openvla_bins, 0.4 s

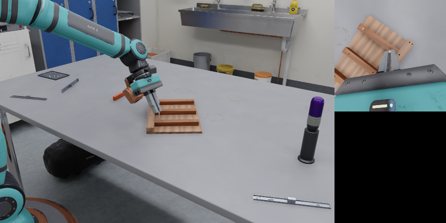R -38 -7 1156, 39 92 2, -67 30 -68, 6. Base. Camera 526, -1 -91 -41

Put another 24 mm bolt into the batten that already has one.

131 130 126 128 127 130 0 128 128 128
